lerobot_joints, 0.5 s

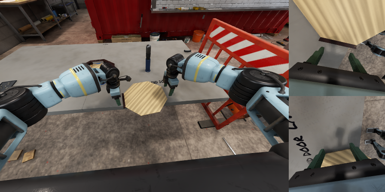R joints 109 25 -94 61 -94 79 -61, 635 -209 35, 0 0 -100, -99 -14 0, 79. L joints 105 22 -88 74 -102 84 -29, 588 123 33, 0 0 -100, -99 -14 0, 80. Torso joints 385. Base. Head -5 51. Camera 198 -7 522, 63 -6 -78, -9 -100 0
{"right_j1.pos": 109.2, "right_j2.pos": 25.0, "right_j3.pos": -93.7, "right_j4.pos": 61.5, "right_j5.pos": -93.9, "right_j6.pos": 79.3, "right_j7.pos": -61.2, "right_grip.pos": 72, "left_j1.pos": 104.8, "left_j2.pos": 21.6, "left_j3.pos": -87.6, "left_j4.pos": 73.9, "left_j5.pos": -101.9, "left_j6.pos": 84.4, "left_j7.pos": -29.2, "left_grip.pos": 72, "t1.pos": 384.7, "forward.pos": 0.0, "left.pos": 0.0, "turn_left.pos": 0.0, "pan.pos": -5.2, "tilt.pos": 50.9}

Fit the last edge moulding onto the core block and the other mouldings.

{"right_j1.pos": 108.1, "right_j2.pos": 24.0, "right_j3.pos": -93.9, "right_j4.pos": 60.2, "right_j5.pos": -94.3, "right_j6.pos": 78.3, "right_j7.pos": -61.4, "right_grip.pos": 72, "left_j1.pos": 103.7, "left_j2.pos": 21.0, "left_j3.pos": -88.0, "left_j4.pos": 72.9, "left_j5.pos": -102.6, "left_j6.pos": 83.3, "left_j7.pos": -29.4, "left_grip.pos": 72, "t1.pos": 384.6, "forward.pos": 0.0, "left.pos": 0.0, "turn_left.pos": 0.0, "pan.pos": -5.1, "tilt.pos": 50.9}
